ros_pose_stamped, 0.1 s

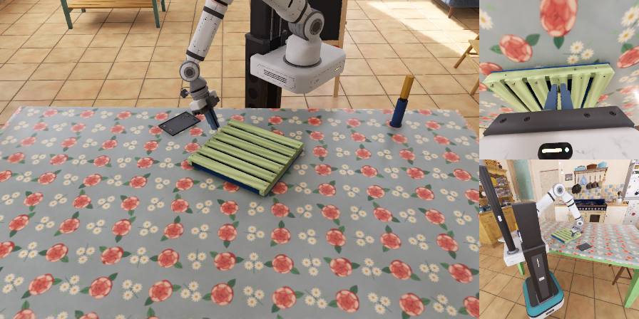R 47 -509 830, 43 9 -90, -22 98 0, 6. Base. Camera 957 -1316 1672, -54 55 -64, 72 69 0
pose: {position: {x: 0.0475, y: -0.5095, z: 0.8305}, orientation: {x: -0.107, y: 0.969, z: 0.022, w: 0.222}}
gripper: {position: 0.0060}
base: {forward: 0.0000, left: 0.0000, turn_left: 0.000}

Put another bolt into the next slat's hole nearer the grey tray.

pose: {position: {x: 0.0467, y: -0.5088, z: 0.8273}, orientation: {x: -0.107, y: 0.969, z: 0.022, w: 0.223}}
gripper: {position: 0.0000}
base: {forward: 0.0001, left: -0.0001, turn_left: 0.001}
